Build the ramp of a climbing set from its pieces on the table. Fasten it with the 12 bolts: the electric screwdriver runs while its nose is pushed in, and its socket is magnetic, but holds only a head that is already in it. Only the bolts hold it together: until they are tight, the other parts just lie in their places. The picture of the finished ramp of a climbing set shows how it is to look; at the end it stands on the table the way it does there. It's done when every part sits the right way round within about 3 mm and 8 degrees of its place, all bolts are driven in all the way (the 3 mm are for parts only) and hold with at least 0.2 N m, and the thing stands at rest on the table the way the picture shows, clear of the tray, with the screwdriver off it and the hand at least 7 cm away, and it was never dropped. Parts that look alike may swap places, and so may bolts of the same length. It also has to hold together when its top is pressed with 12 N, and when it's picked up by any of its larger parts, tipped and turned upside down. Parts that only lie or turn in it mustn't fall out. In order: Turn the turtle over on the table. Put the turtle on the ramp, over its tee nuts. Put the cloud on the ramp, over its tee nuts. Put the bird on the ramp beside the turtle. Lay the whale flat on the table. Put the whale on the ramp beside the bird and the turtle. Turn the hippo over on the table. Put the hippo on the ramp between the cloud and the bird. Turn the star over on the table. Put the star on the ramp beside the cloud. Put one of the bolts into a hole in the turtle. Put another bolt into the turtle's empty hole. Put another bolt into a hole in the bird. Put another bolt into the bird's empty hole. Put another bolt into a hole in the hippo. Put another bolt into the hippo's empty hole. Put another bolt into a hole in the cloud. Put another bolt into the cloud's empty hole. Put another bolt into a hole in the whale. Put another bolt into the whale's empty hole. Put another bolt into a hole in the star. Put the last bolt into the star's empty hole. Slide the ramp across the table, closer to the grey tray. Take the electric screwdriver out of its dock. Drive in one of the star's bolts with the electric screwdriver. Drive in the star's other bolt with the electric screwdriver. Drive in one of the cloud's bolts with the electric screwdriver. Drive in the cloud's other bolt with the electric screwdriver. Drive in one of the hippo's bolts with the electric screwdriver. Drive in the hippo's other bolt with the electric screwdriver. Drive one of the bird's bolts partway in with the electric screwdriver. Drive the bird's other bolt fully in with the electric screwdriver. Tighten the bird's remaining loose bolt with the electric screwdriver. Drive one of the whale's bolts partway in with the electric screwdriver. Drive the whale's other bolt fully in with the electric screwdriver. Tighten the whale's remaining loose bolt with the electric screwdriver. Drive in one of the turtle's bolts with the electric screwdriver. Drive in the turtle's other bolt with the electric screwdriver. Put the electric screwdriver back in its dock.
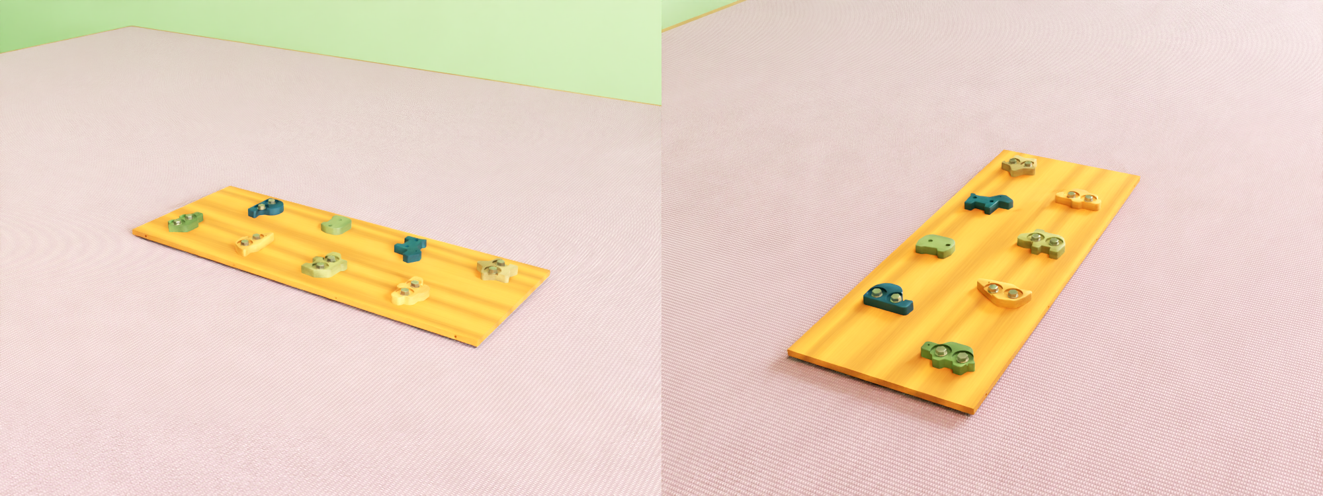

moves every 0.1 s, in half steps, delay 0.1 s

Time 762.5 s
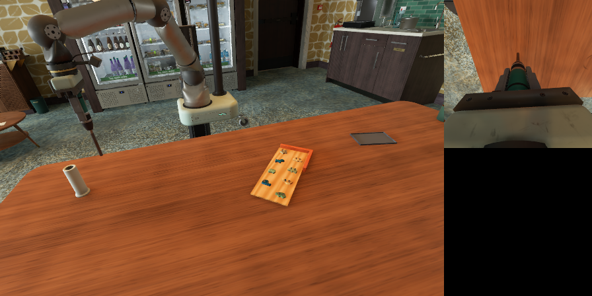C532 R390563406499600499531499405033e445496481

B499555500
B499548500
B500538500
B500527500
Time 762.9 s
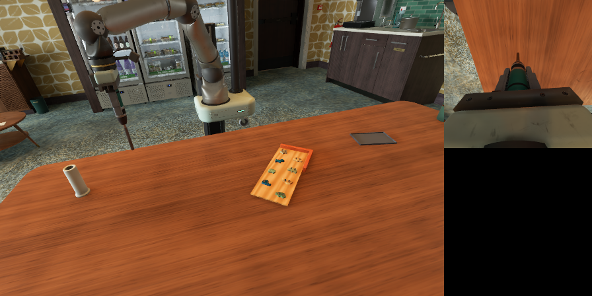C532 R415563412499600499531499405033e470496486

B500514500
hold
hold
hold
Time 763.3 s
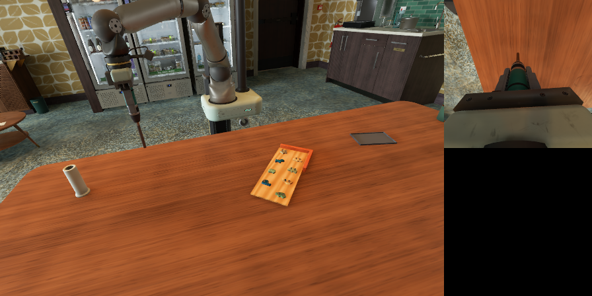C532 R425563414499600499531499405033e477496488

hold
hold
hold
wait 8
R510500501500498500500
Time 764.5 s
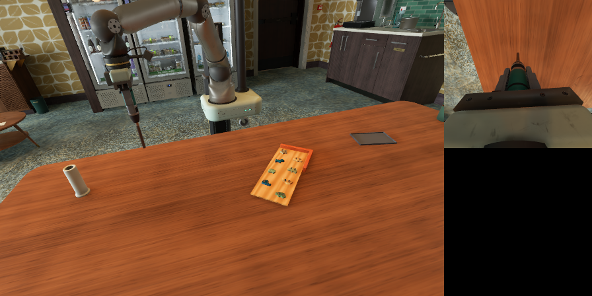C532 R425563414499600499531499405033e477496488

R526502506500496500500
R549504509500494500500
R571506514500490500500
R587508519500486500500
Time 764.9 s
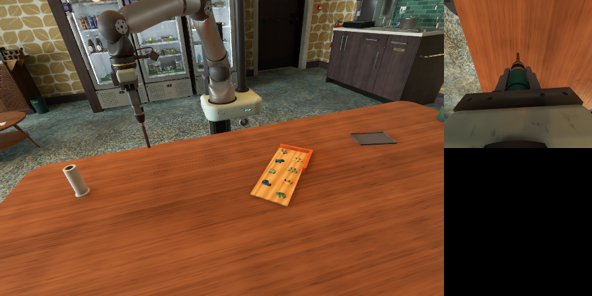C532 R429563415499600499533499405033e480494490

R595512521500484500500
R597514520500484500500
R598512522502482499500
R598510522502482499500
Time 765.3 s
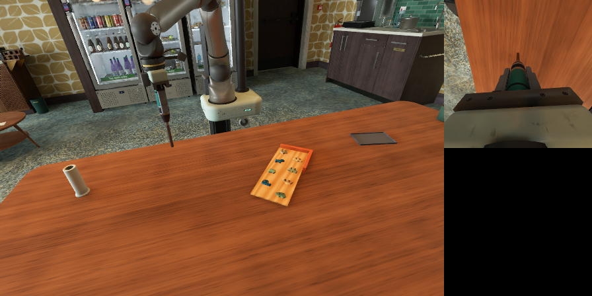C532 R448566419499600498543499410033e490486499

R597510520500482500500
R596512518500480500500
R596514518502480499500
R595514516502480499500
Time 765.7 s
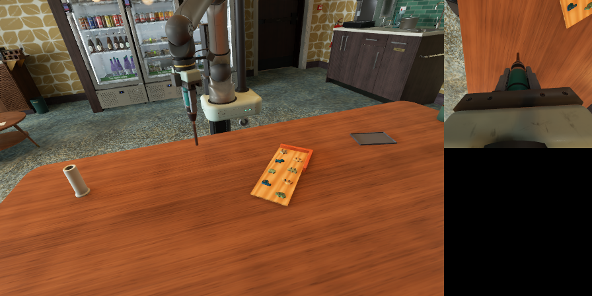C532 R472570424499600498557499418033e496482507

R596512518500480500500
R596510518500480500500
R596510518500478500500
R596510518499478498500
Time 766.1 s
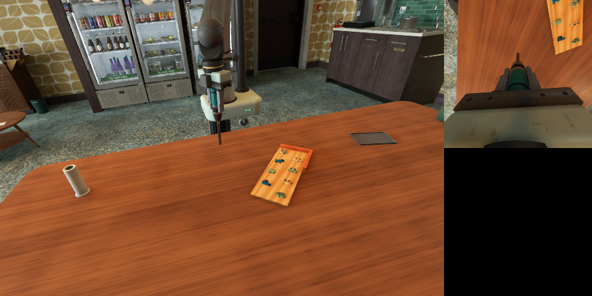C532 R491573427499600499567500426033e501480511

R596514518502478499500
R593514517502478499500
R596512518500478500500
R595510521500478500500
